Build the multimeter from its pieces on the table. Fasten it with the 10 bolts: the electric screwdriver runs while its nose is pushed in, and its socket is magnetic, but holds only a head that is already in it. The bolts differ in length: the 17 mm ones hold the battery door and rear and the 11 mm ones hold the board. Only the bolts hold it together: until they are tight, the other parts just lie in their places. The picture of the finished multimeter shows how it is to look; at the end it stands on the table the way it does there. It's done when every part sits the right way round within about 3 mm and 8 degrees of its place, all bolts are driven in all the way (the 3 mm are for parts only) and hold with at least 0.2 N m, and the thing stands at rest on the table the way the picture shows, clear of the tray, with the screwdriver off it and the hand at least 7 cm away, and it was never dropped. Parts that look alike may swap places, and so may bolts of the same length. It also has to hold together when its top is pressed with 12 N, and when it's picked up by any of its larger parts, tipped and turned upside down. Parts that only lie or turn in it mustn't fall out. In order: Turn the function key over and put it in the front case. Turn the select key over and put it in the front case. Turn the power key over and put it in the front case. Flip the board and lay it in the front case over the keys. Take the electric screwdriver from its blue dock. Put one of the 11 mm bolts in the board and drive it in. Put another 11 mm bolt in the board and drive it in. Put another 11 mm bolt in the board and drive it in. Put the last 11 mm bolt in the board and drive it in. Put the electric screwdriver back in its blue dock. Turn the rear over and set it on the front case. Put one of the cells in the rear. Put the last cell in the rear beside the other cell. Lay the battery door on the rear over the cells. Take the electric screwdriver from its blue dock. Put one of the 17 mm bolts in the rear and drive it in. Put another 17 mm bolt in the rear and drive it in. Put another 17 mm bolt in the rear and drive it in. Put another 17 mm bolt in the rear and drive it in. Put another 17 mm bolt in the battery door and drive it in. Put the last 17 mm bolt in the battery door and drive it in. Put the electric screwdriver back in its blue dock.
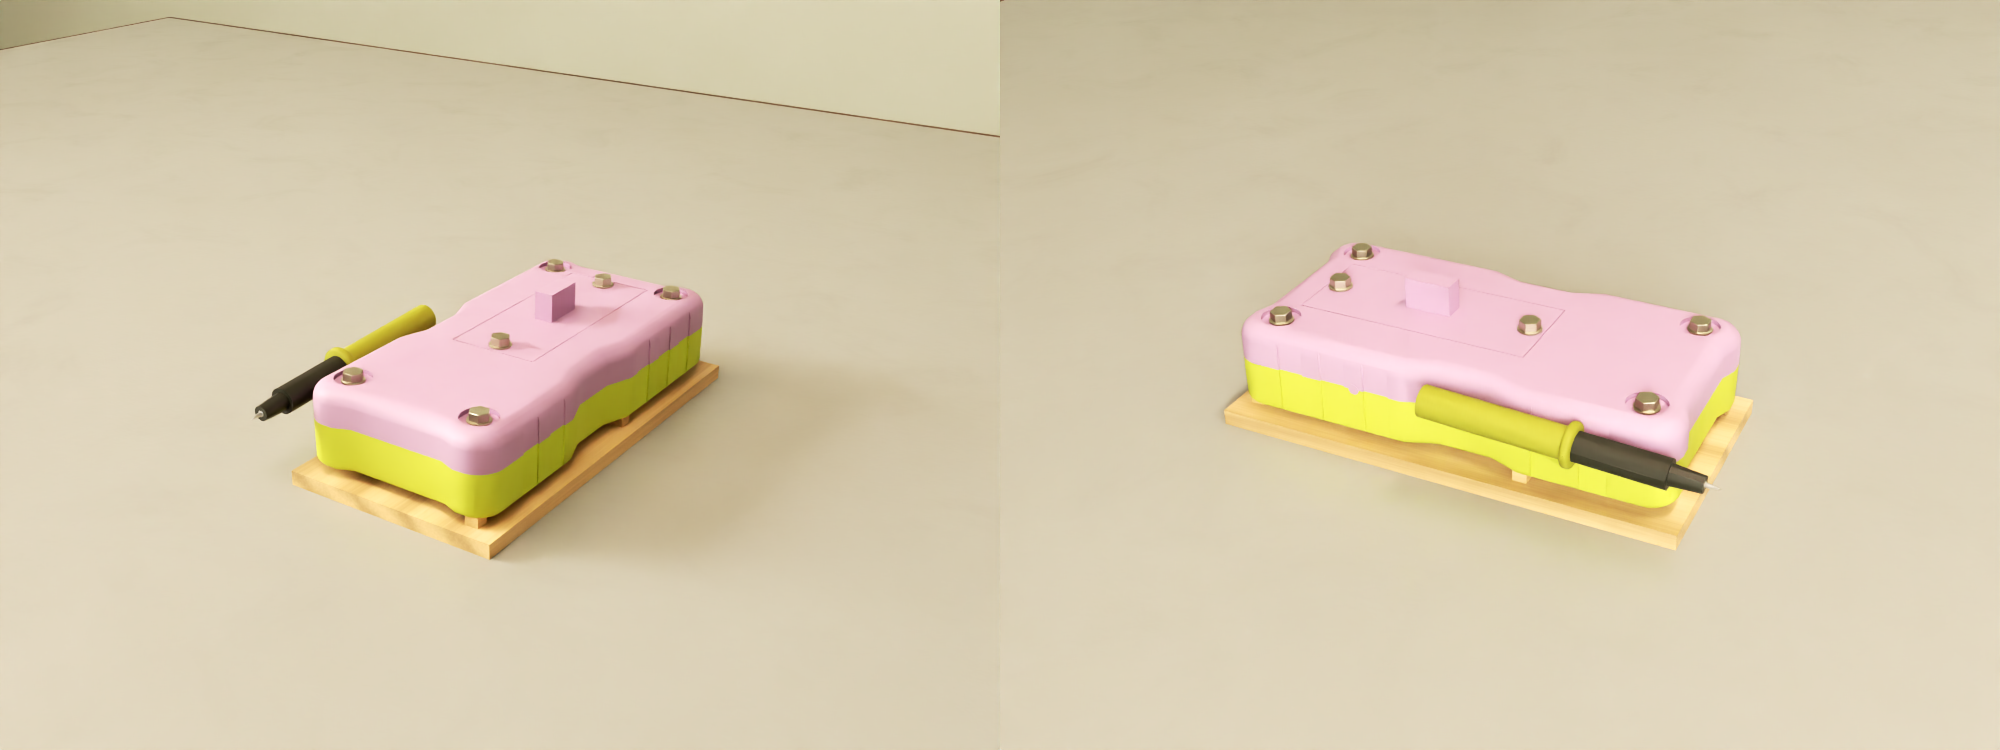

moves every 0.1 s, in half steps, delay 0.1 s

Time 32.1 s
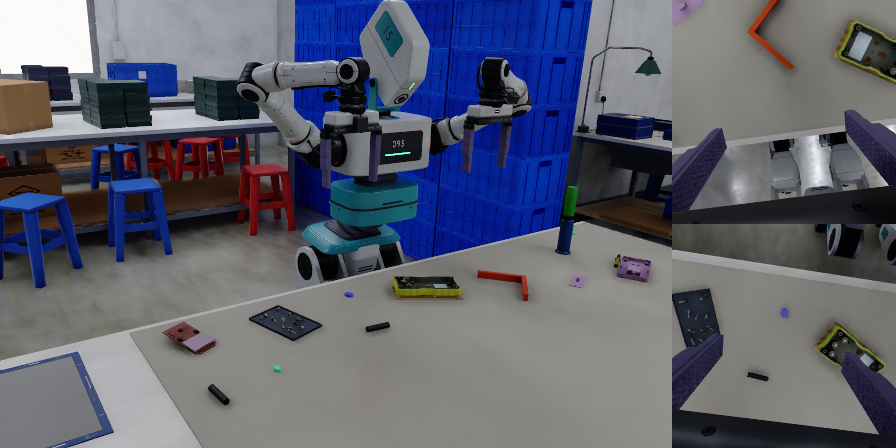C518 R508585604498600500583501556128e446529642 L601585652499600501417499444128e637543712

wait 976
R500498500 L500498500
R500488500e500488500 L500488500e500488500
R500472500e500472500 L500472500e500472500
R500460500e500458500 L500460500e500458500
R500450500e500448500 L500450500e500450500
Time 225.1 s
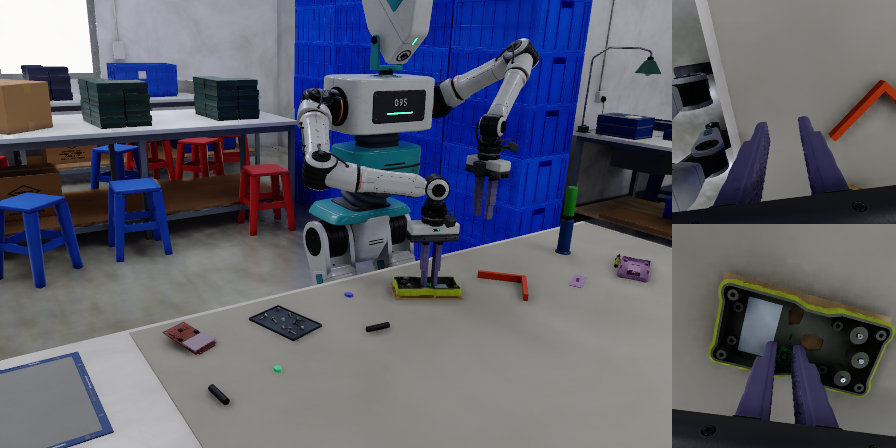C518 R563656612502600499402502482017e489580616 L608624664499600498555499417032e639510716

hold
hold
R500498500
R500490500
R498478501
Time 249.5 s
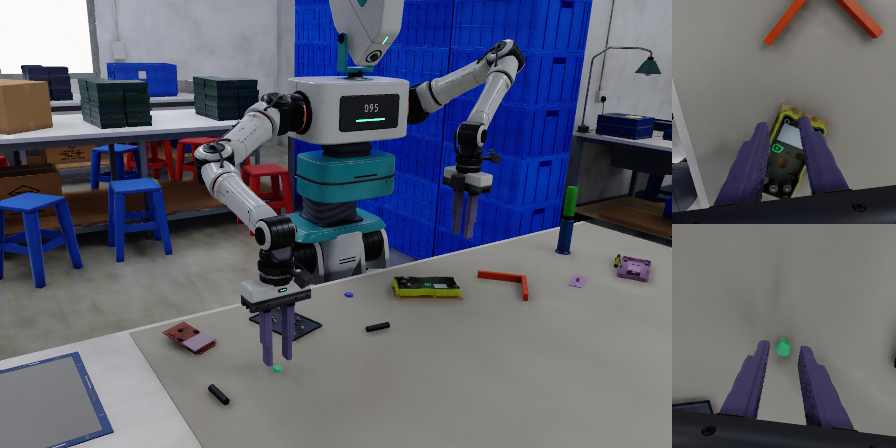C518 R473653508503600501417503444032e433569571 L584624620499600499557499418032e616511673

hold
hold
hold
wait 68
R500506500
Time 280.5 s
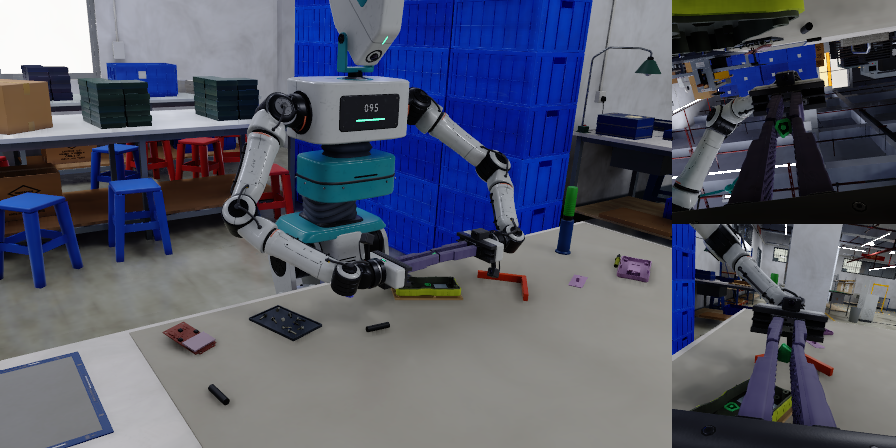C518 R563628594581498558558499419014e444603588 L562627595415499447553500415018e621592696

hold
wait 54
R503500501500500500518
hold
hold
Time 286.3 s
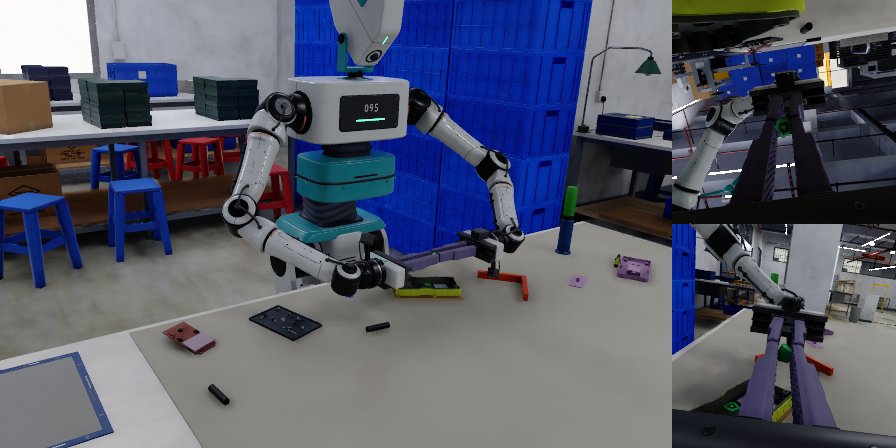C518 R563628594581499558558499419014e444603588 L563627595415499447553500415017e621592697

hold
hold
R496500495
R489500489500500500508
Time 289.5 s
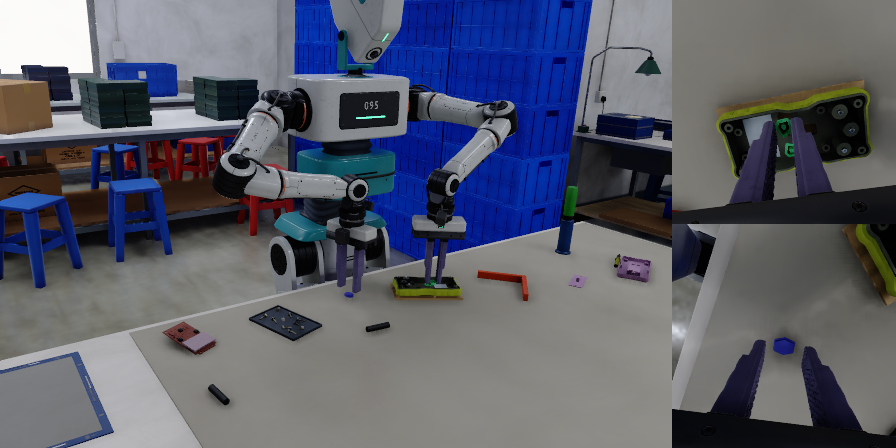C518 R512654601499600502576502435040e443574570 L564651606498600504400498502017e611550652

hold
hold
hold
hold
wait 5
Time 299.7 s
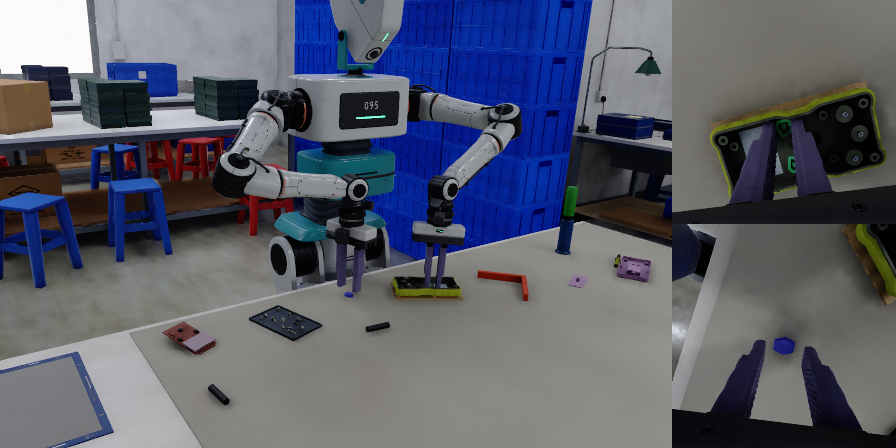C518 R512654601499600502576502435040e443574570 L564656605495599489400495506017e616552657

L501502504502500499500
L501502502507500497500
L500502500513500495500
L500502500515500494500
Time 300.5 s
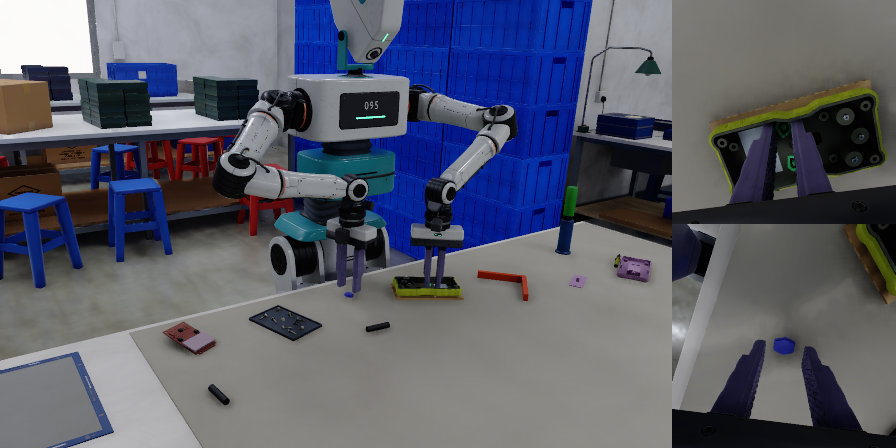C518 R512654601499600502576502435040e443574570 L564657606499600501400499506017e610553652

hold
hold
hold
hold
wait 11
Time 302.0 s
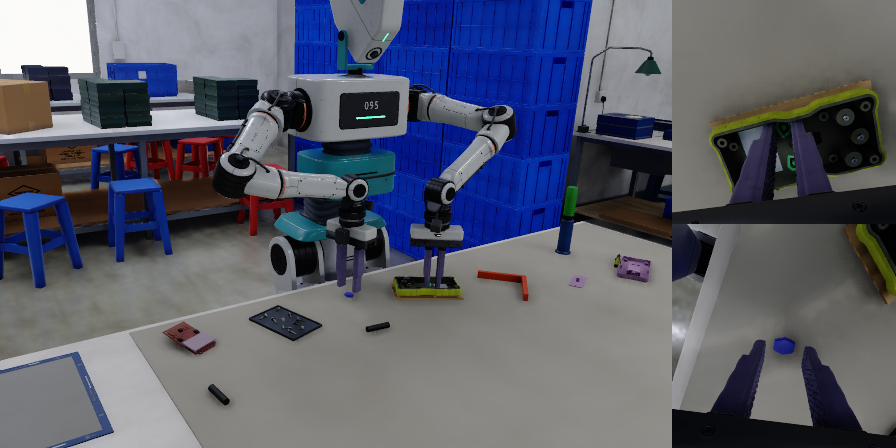C518 R512654601499600502576502435040e443574570 L564657606500600501400500506017e610553652

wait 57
L500500500500500500507
hold
hold
hold
hold
L500494500
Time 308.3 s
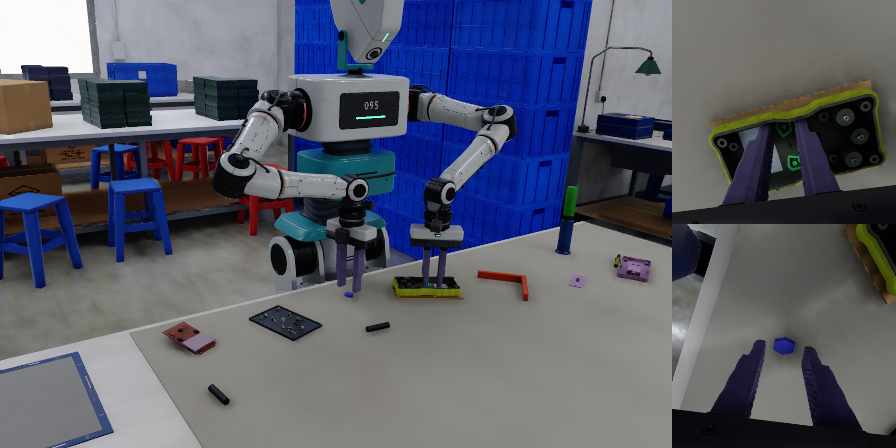C518 R512654601499600502576502435040e443574570 L564657606500600501400500506024e610553652

L500486500
L500476500
L498466501
L500468500
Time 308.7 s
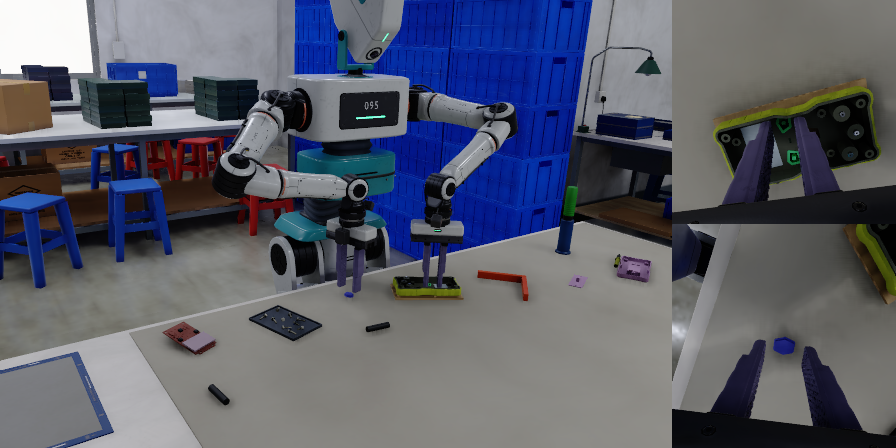C518 R512654601499600502576502435040e443574570 L564653606500600501400500506024e611551652

L502476499
L500488500
hold
hold
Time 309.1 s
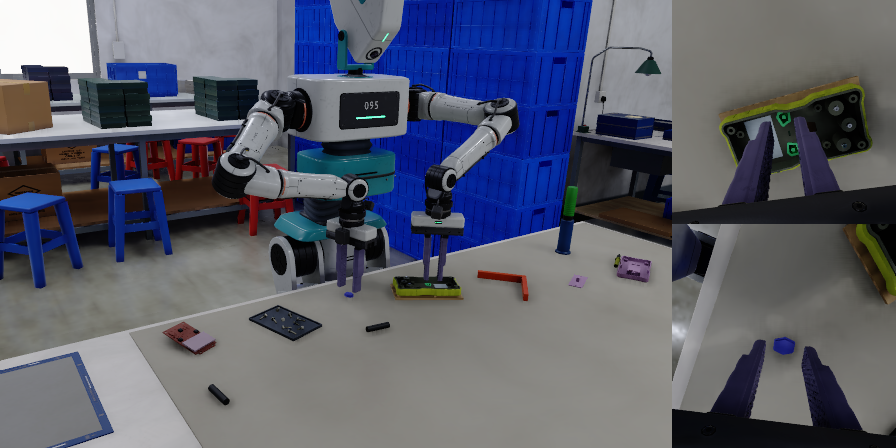C518 R512654601499600502576502435040e443574570 L564648606500600501400500506024e611548653

L500500500
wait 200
R500504500
R500510500
R501514502
R501516502
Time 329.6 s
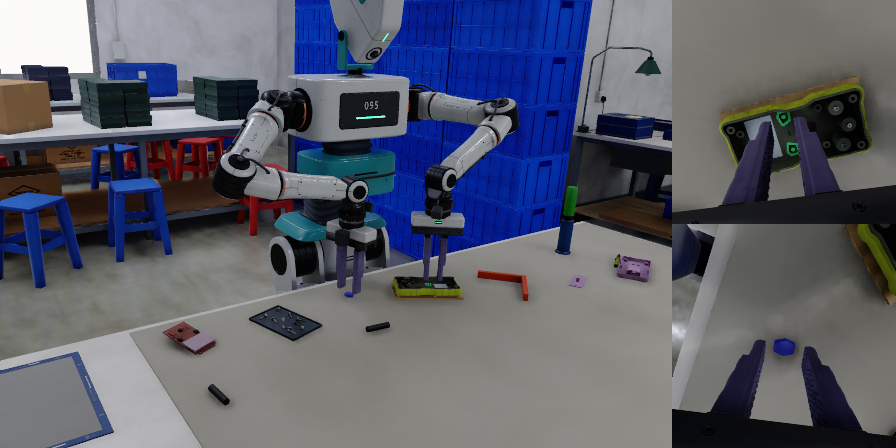C518 R512655601499600502576502435040e443574570 L564649606500600501400500506024e611548653

R501514502
R500510500
R500506500
R500504500
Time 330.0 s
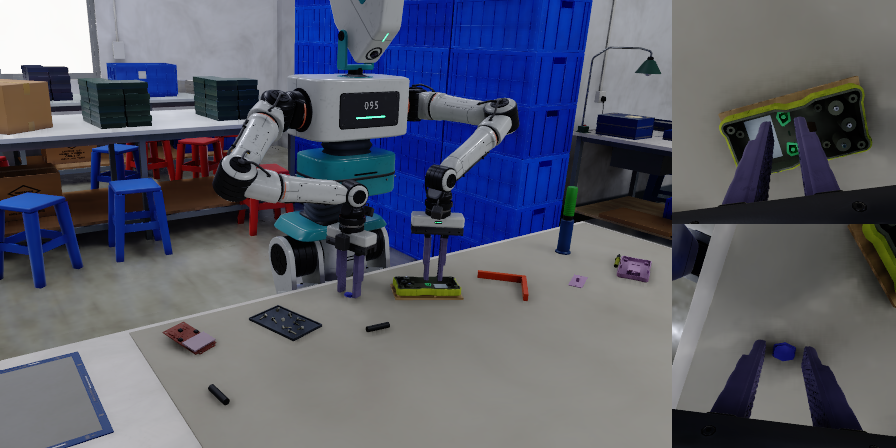C518 R512658601499600502576502435040e443576570 L564648606500600501400500506024e611548653

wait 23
R500500500500500500497
R500500500500500500509
hold
hold
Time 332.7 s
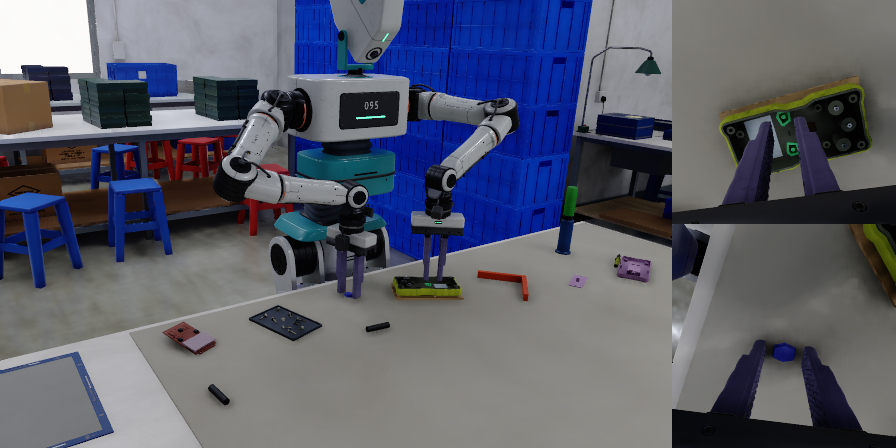C518 R512658601499600502576502435040e443576571 L564649606500600501400500506024e611548653

R500500500500500500497
hold
hold
R500500500500500500509
hold
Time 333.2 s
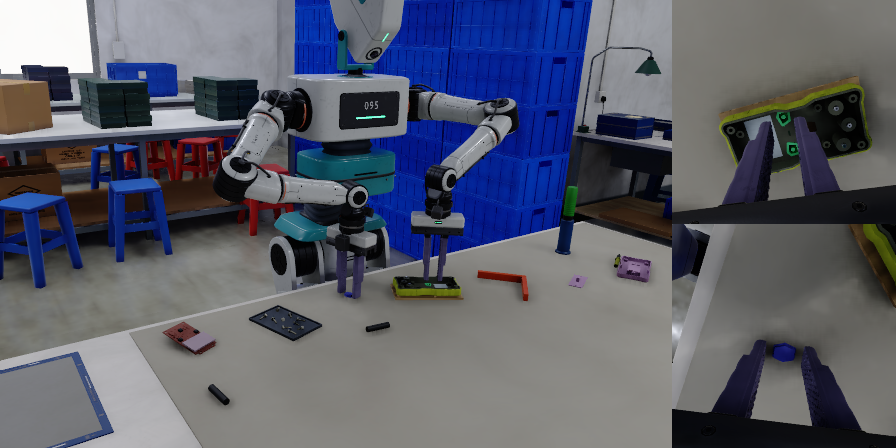C518 R512658601499600502576502435037e443576571 L564649606500600501400500506024e611548653

R500500500500500500497
hold
hold
hold
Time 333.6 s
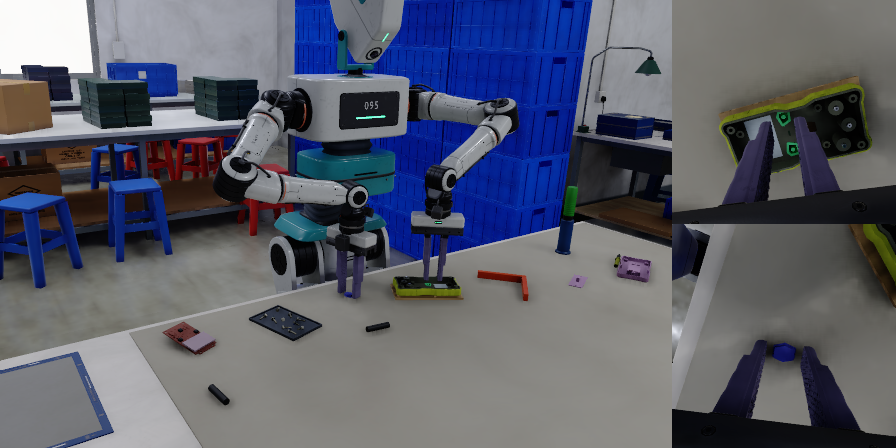C518 R512658601499600502576502435038e443576571 L564649606500600501400500506024e611548653

hold
R500500500500500500497
hold
R500500500500500500497
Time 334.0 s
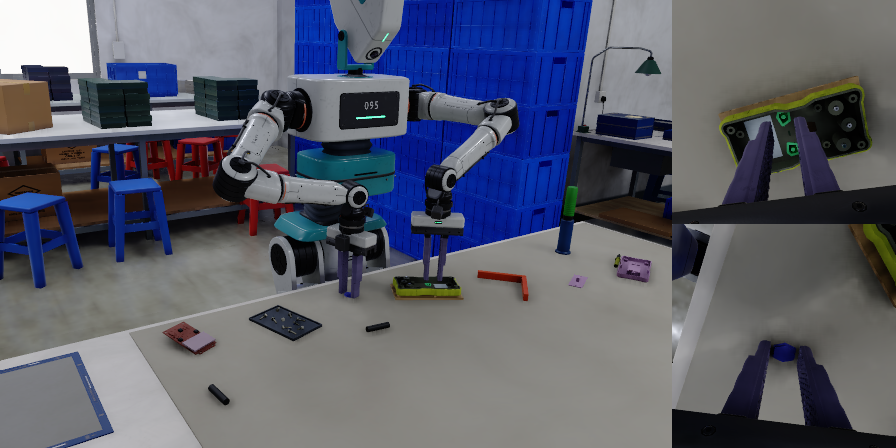C518 R512658601499600502576502435030e443576571 L564649606500600501400500506024e611548653

hold
R500500500500500500497
hold
R500500500500500500497
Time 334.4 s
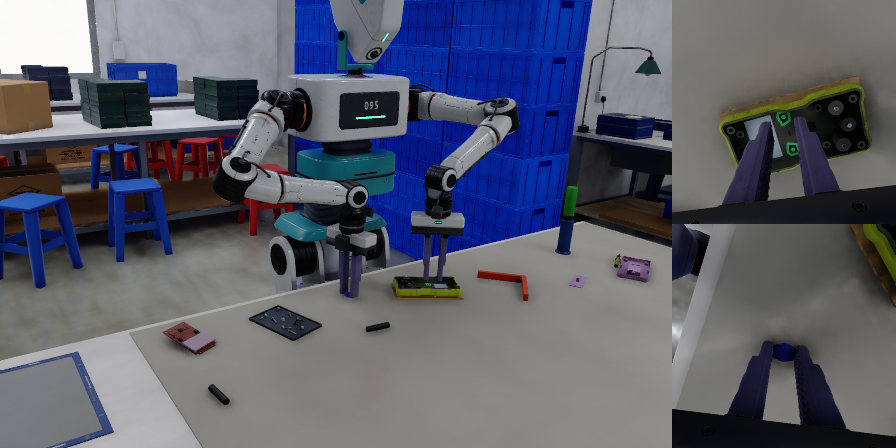C518 R512658601499600502576502435024e443576571 L564649606500600501400500506024e611548653

hold
R500500500500500500497
hold
hold
R500500500500500500496
R500500500500500500509
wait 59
R500494500 L501498502504494500517
R500482500 L504496505513482500500
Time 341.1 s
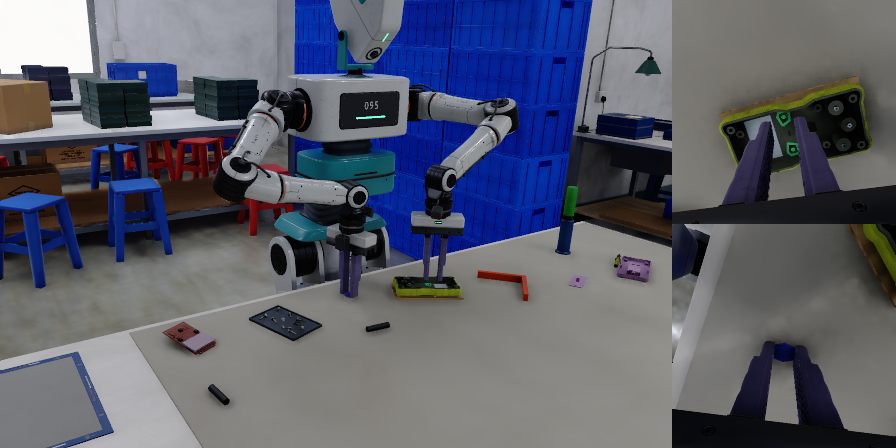C518 R512658601499600502576502435022e443576571 L564648606500600502400500506024e611548653

R506472500505500496500 L505494507522468501500
R519466499513502489500 L505492509531456503500
R533468498521506482500 L506490511537448508500
R547476500531506474500 L504488511536446512500
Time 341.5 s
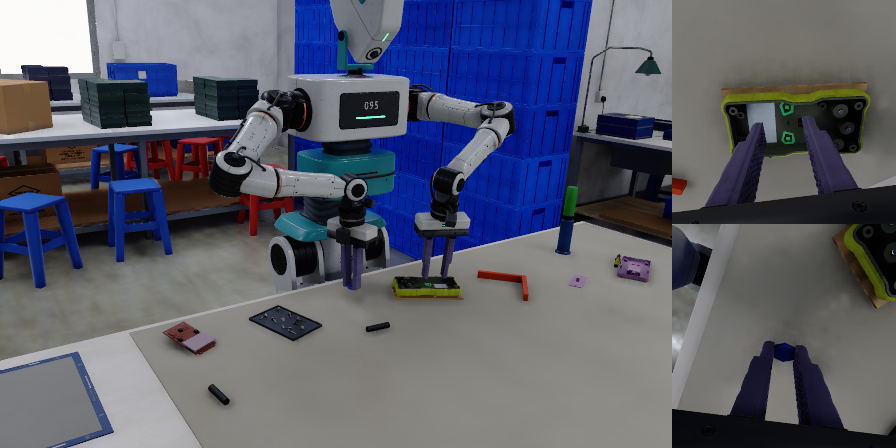C518 R515652601505600508575502434022e441573570 L565646608495598520402499478041e608550650

R555480499537508467500 L502488510535446515500
R556478496538508465500 L501488508532446518500
R555476494535508463500 L500486504531446520500
R557476494534508464500 L501486502529446526500
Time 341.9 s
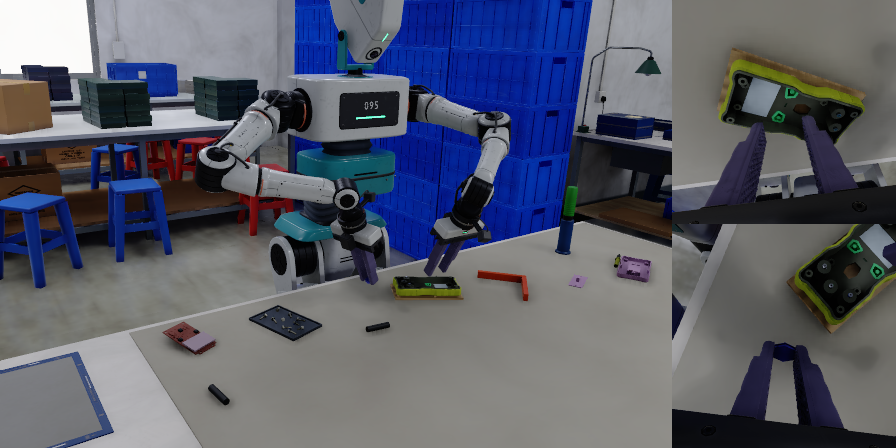C518 R526646600529590533572502431022e432571572 L565643609471588538420499440041e606557649

R557476494534510464500 L498486501526446529500
R555474494535510463500 L500484500524446530500
R555472494535508461500 L499484498521448533500e526530535
R555472492533508462500 L500484494515448535500
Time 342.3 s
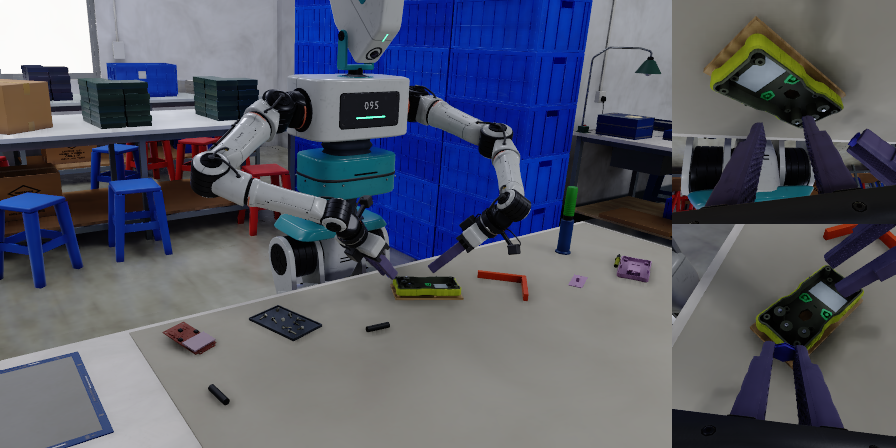C518 R538640598554567551567502426022e429575575 L564639608437570535451500413041e609565654

R554470491531508463500 L501482491511446536500
R555470492530508461500 L501480491509446537500
R555470492531510458500 L503482490506446538500
R553468489531510458500 L504480488499446539500
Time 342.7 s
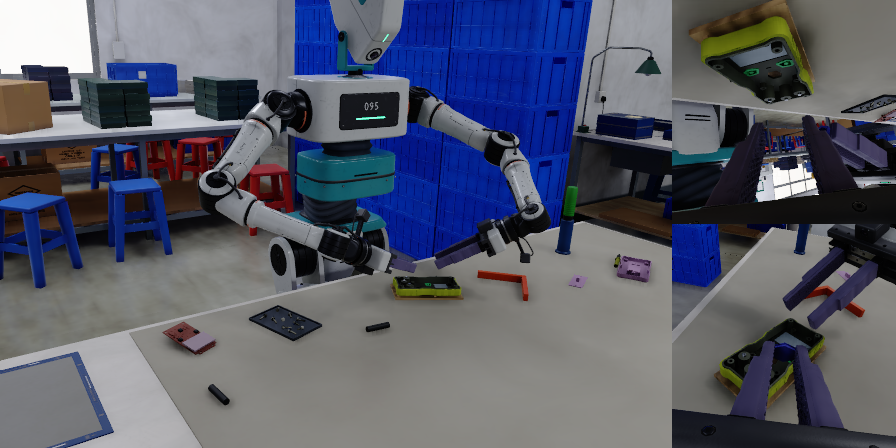C518 R550634595573535559563500423022e431586580 L565635606412546508491500400041e618572666

R549470488527508462500 L508480486496446540500
R547474495522506468500 L512480487493446539500
R539484502518506479500 L514480486488446536500e510538595
R528492507509504490500 L514480486485448535500
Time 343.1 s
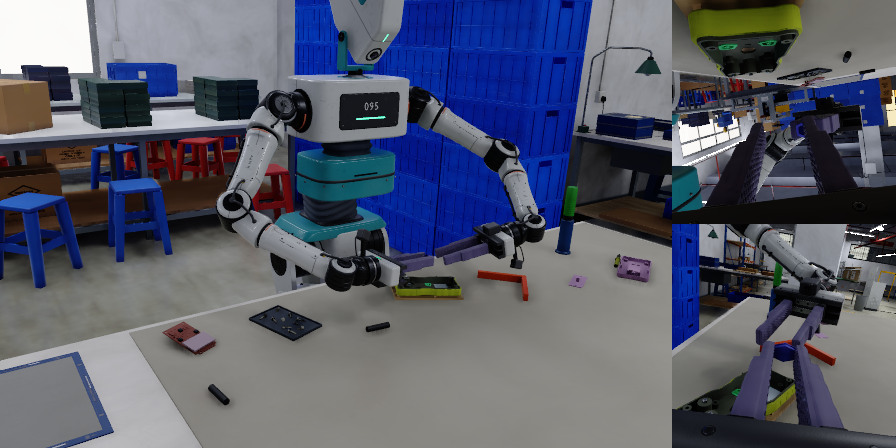C518 R560628593581502559559499419022e441600586 L568630602407519469532500405041e624581687

R515498507 L505484485487458528500
R506500504 L493492481491472516500
L482496481495486508500
L479498484
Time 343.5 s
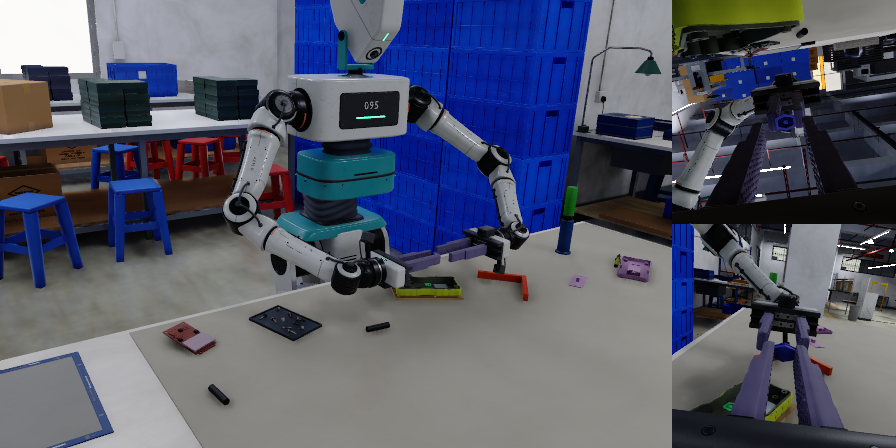C518 R563627594582499558558500418022e444602588 L568627599417500444556500417041e623589701

L485500488
L494500496500500500500
hold
hold
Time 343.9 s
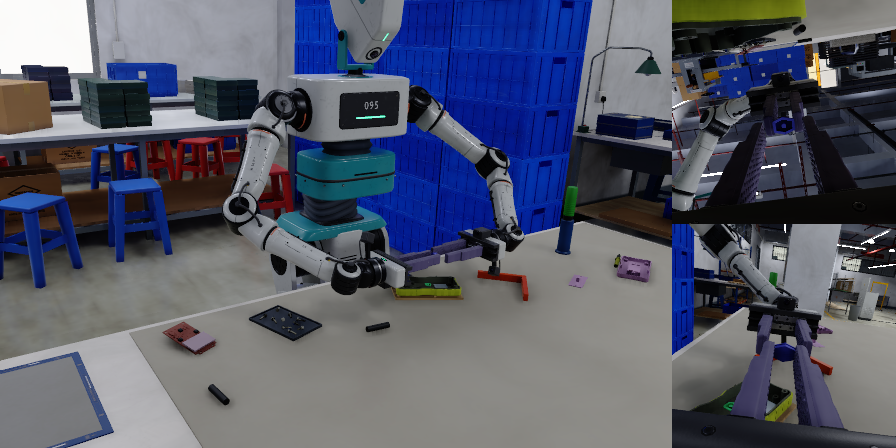C518 R563627594582499558558500418022e444602588 L566627597418499443557500418041e622591700

R500500500499500498500
hold
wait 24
L497500499
L492500495
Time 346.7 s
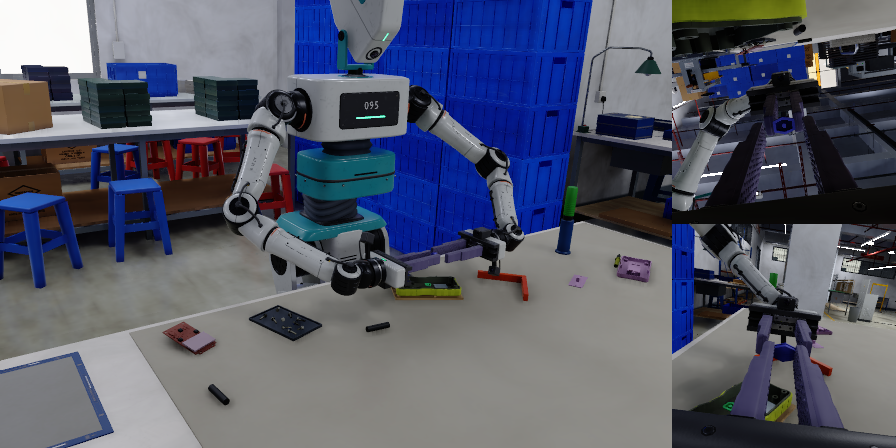C518 R563627594582499558558499418022e444602589 L566627597418499443557500418041e622591700

L488500492
L488500492
L489500493
L492500495
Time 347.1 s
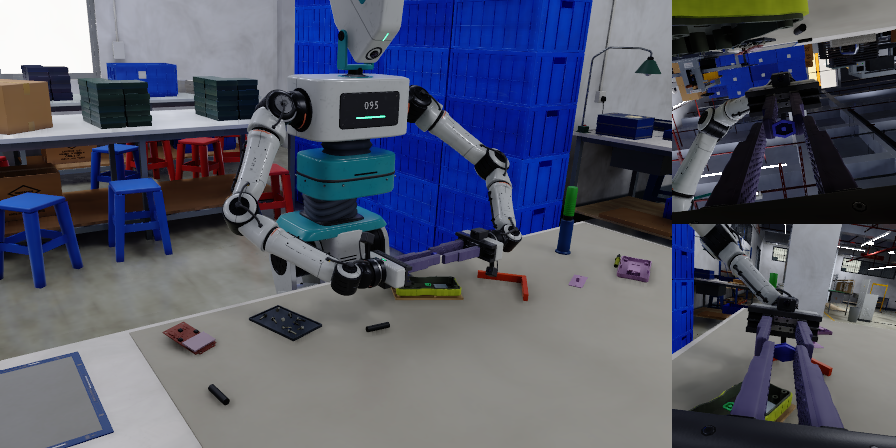C518 R563627594582499558558499418022e444602589 L563627595418499443557500418041e621591699

L495500498
hold
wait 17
L500500500500502500497
hold
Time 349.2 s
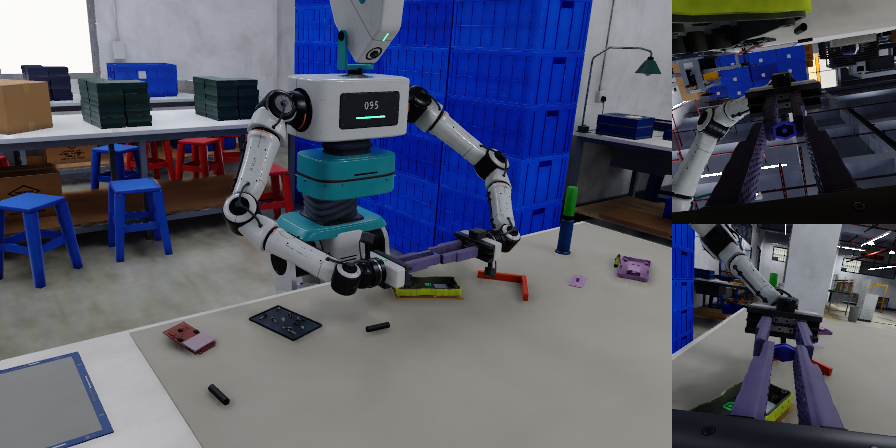C518 R563627594582499558558499418022e444602589 L562627595418499443557500418041e621592699

L500500500500500500500
hold
L500500500500500500497
hold
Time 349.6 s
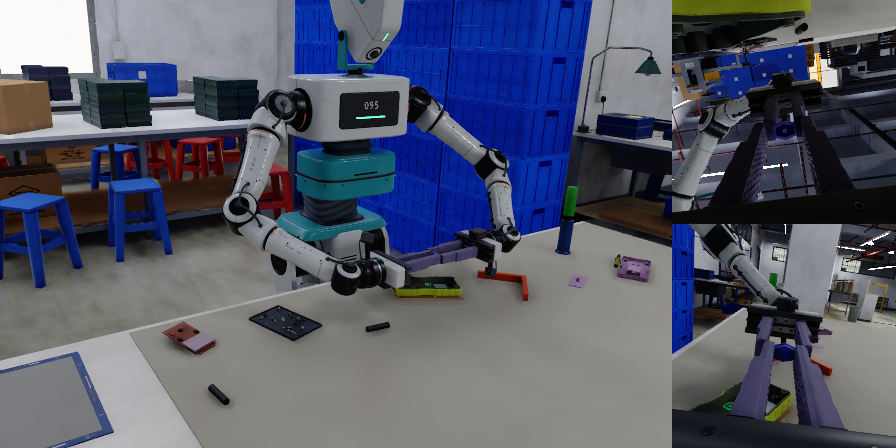C518 R563627594582499558558499418022e444602589 L562627595418499443557500418038e621591699

L500500500500500500497
hold
L500500500500500500497
hold
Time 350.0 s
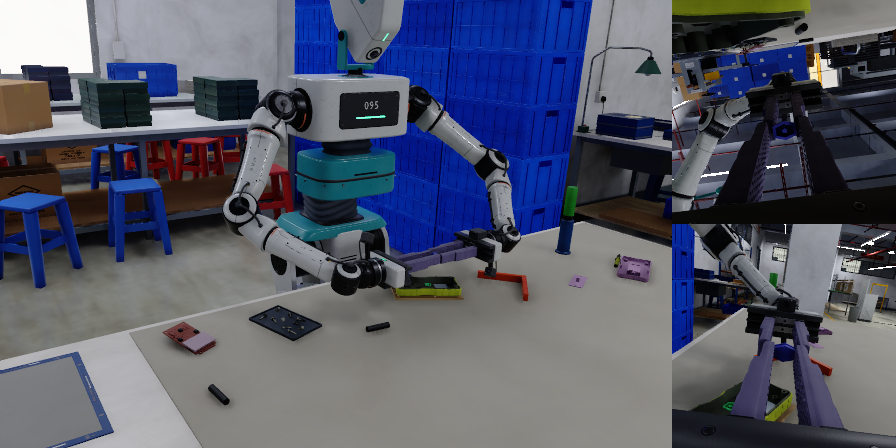C518 R563627594582499558558499418022e444602589 L562627595418499443557500418032e621591699

L500500500500500500497
hold
L500500500500500500497
hold
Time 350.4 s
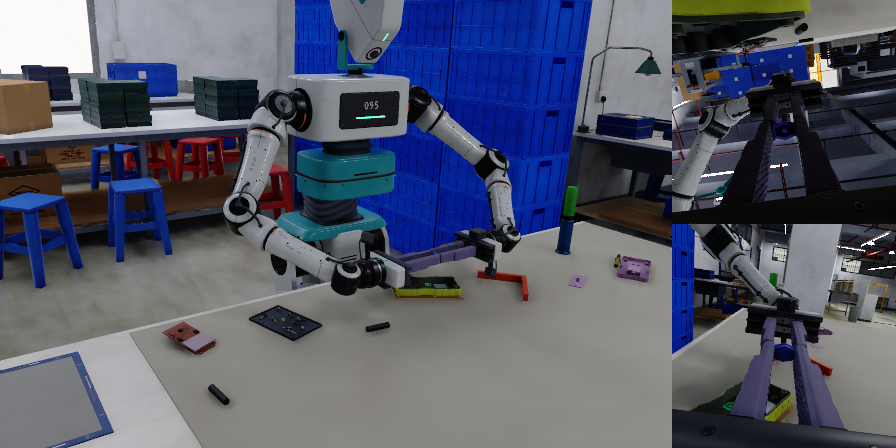C518 R563627594582499558558499418022e444602589 L562627595418499443557500418026e621591699

L500500500500500500497
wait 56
R500500500500500500519
hold
hold
hold
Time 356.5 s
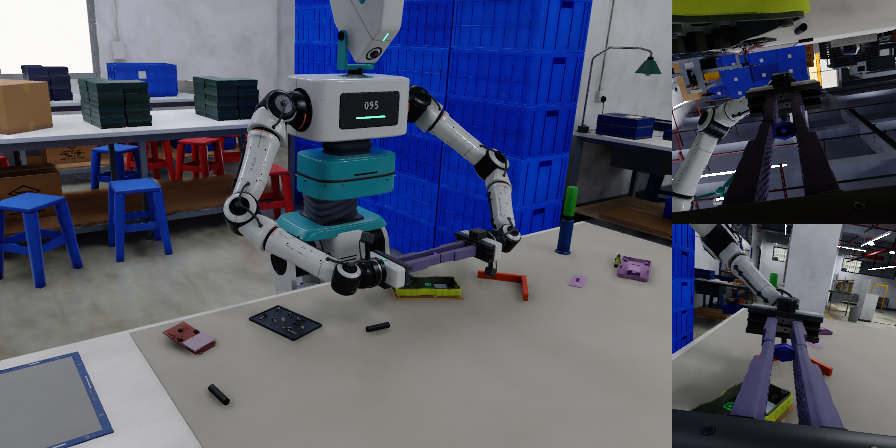C518 R563627594582499558558499418030e444602589 L563627595418499443557500418024e621591699

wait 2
R497500499
R489500493
R479502484499500503538
R466504476496502506500 L503500501
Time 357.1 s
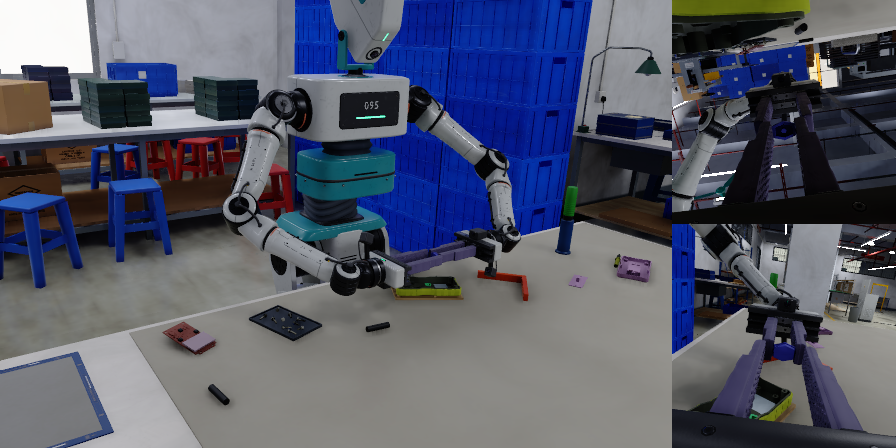C518 R562627594582499558558499418041e444602588 L563627595418499443557500418024e621591699

R455506470492506514500 L504502505501504497500
R450512469484512527500e428444478 L507504512505512492500
R446516469477518536500 L503510518509526484500
R443516468475520541500 L492518520514542474500
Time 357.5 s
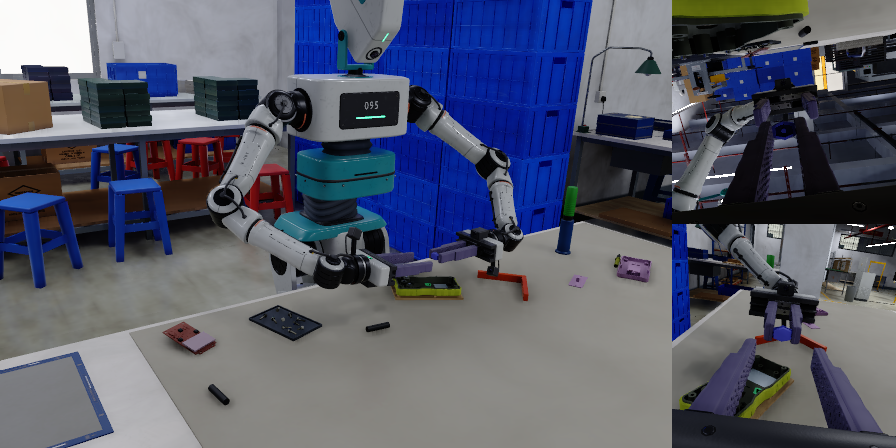C518 R553629588584513553554500416071e433595586 L563628596415502447553500415024e622590698

R443518468478518544500 L484524521515552465500
R443518466481518546500 L484524521513554459500e497444405
R439516467481520546500 L487524522508554459500
R437514468483520547500 L491524522504556458500
